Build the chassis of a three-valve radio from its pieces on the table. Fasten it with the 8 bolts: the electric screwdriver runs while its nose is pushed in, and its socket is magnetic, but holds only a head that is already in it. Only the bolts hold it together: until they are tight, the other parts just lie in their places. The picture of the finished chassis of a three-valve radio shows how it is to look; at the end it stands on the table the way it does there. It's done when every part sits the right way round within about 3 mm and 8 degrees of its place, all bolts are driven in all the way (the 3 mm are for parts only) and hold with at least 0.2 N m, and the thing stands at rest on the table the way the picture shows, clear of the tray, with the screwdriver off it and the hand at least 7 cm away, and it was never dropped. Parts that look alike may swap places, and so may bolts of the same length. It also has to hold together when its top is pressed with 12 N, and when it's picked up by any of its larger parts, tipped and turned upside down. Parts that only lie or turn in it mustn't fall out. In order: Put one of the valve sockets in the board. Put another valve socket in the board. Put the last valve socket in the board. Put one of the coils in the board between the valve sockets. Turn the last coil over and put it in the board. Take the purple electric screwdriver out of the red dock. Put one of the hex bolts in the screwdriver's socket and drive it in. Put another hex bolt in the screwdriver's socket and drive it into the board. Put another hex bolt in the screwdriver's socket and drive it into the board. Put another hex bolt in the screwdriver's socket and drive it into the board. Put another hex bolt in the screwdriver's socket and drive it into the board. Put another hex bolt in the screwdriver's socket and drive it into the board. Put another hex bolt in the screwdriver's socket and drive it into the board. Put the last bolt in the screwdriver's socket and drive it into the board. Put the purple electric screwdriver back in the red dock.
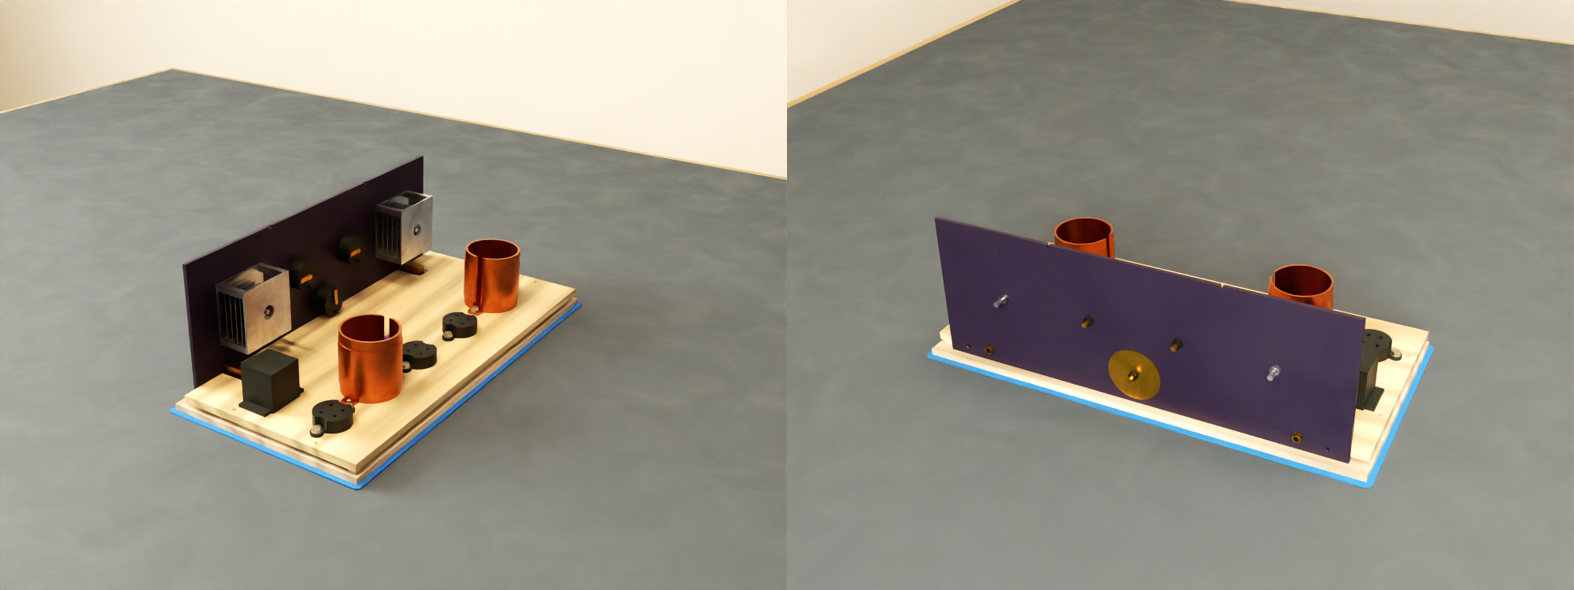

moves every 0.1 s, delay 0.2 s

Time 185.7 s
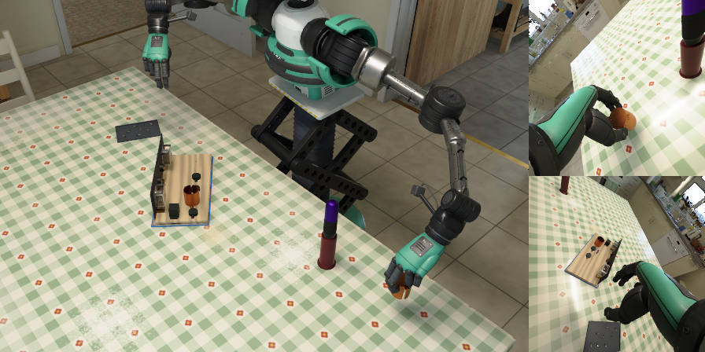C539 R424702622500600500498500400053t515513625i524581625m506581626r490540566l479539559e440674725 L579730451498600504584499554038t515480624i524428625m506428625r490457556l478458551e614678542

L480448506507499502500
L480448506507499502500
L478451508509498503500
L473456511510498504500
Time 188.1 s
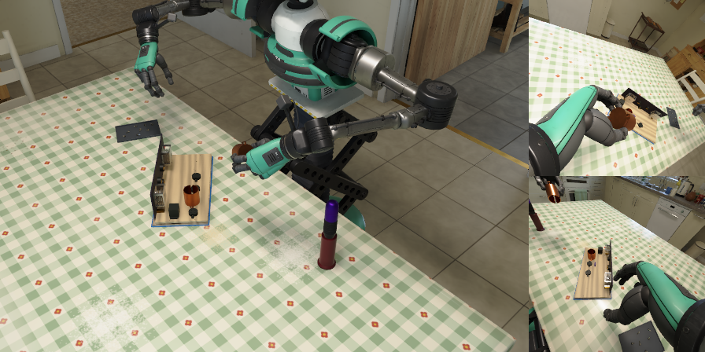C539 R425705613546587485461505408059t515510625i524584625m506584626r490540566l479539559e438681721 L486693518458547578575469558037t515480624i524428625m506427625r490457556l478458551e602668529

R499507487496519475500 L465514540511497504500
R500507487496519475500 L466516540510496504500
R500507487496520475500 L467517540510496504500e473495486
R501507487497520475500 L467517541510497504500
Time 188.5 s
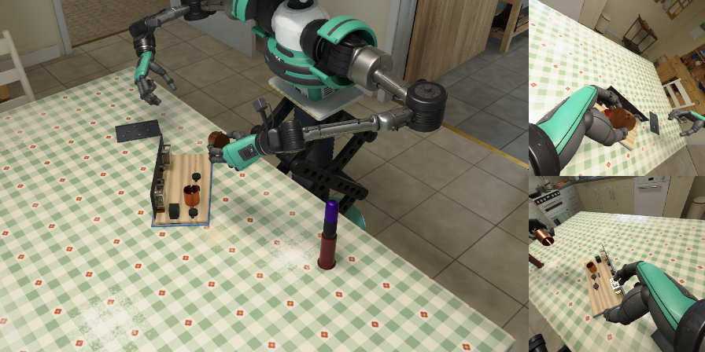C539 R426707605569561462439521424059t515510625i524584625m506584626r490540566l479539559e439684721 L469699537452529583575464556037t515480624i524428625m506427625r490457556l478458551e594666524

R502507487497519475500 L467516541509497504500
R502509487496519475500 L467519541509497504500
R502507487496520475500 L467518540509496504500
R503507487496520475500 L468518539510496504500
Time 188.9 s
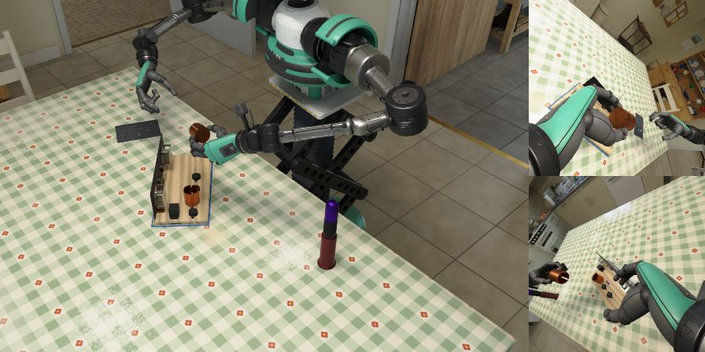C539 R426709600573536442432540439059t515510625i524584625m506584626r490540566l479539559e441686722 L457704552449516584575461553037t515480624i524428625m506427625r490457556l478458551e579667518

R505507484496519476500 L473514533508497504500
R508507480497517477500e497505495 L480511525506498503500
R511504479498512484500 L488505514503498502500
R512501479499506492500 L495503505
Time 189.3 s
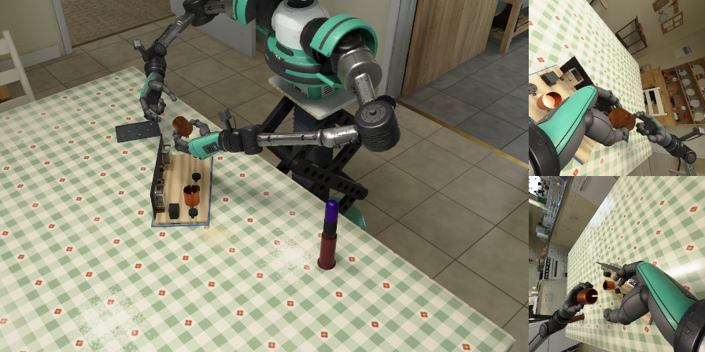C539 R427711592562508422435561455059t515510625i524584625m506584626r490540566l479539559e441688721 L444710568445502584575458550037t515480624i524428625m506427625r490457556l478458551e565678516

R509500485
R505500493
hold
hold
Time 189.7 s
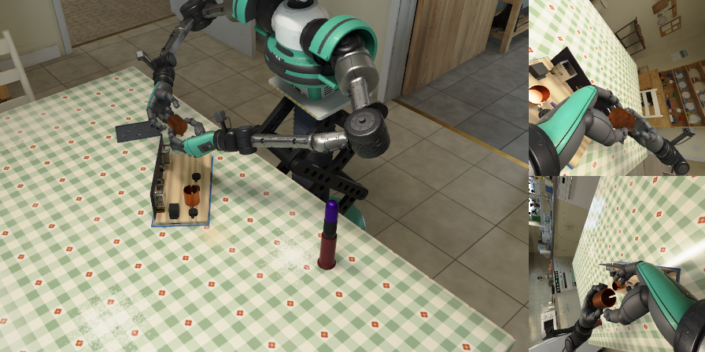C539 R431711585556500417439568459059t515510625i524584625m506584626r490540566l479539559e439690718 L442712570444500583575458551037t515480624i524428625m506427625r490457556l478458551e564679516

Lt503481496
hold
hold
hold
hold
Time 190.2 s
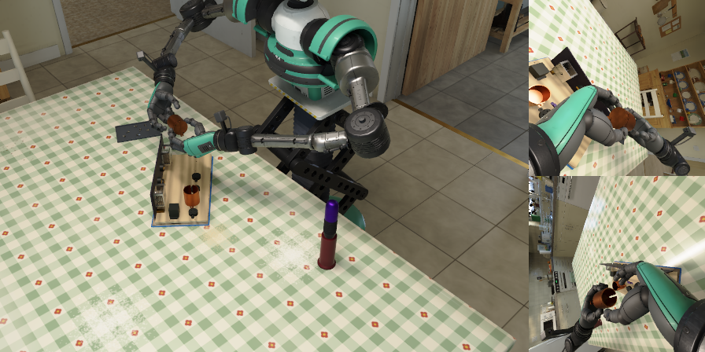C539 R431711585556500417439568459059t515510625i524584625m506584626r490540566l479539559e439690718 L442712570444500583575458551037t515480624i524428625m506427625r490457556l478458551e564679516

hold
Lt502481496
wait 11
Lt501481496
hold
hold
hold
hold
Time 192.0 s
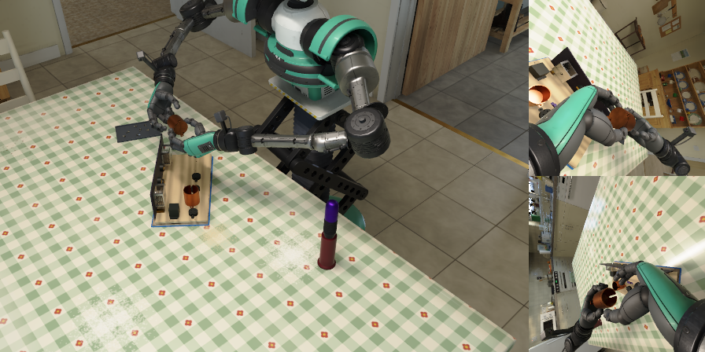C539 R431711585556500417439568459059t515510625i524584625m506584626r490540566l479539559e439690718 L442712570444500583575458551037t514480624i524428625m506427625r490457556l478458551e564679516

R504500496499501498500 Lt503481496
R508501491499501497500
R510501488499501496500
R509501488499501496500
R508500489499501497500 L500499500
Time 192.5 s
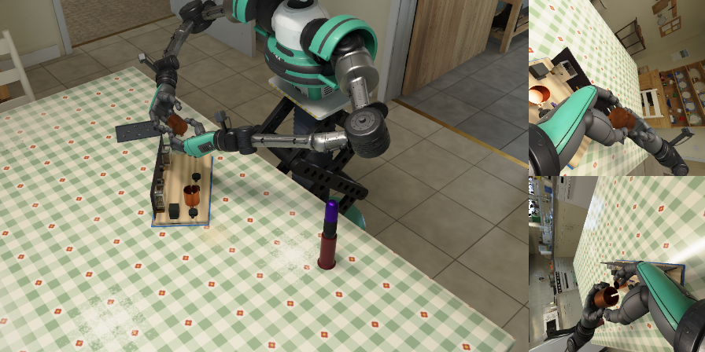C539 R434712582555497416441570459059t515510625i524584625m506584626r490540566l479539559e439692715 L442712570444500583575458551037t515480624i524428625m506427625r490457556l478458551e564679516

R506500491
R504499494
R502500498
hold
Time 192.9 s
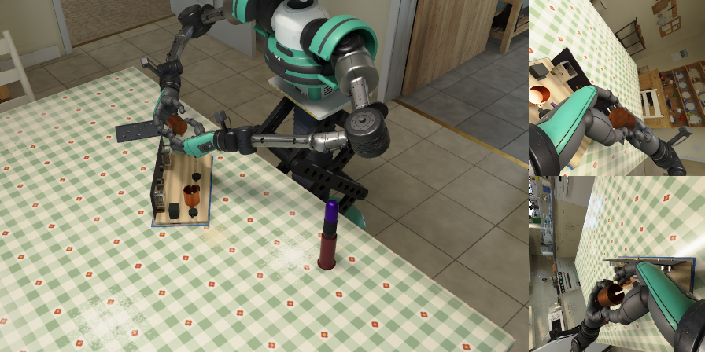C539 R436712578554495416443571459059t515510625i524584625m506584626r490540566l479539559e438694712 L442712570444500583575458551037t515480624i524428625m506427625r490457556l478458551e563679516

hold
Rt500501500m500499500
Rt500505500i500495500m500494500
hold
Rt500505500i500495500m500494499
Rt500504500i500495500m500494499
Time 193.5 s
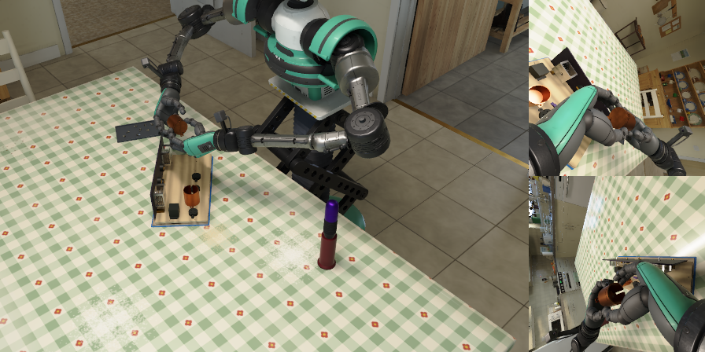C539 R437712578554495416443571459054t515512625i524582625m506581626r490540566l479539559e438695712 L442712570444500583575458551037t515480624i524428625m506427625r490457556l478458551e563679516

Rt500504500i500495500m500494500
Rt500504500i500495500
Rt500504500i500495500m501500500
Rt500504500i500495500m500501500
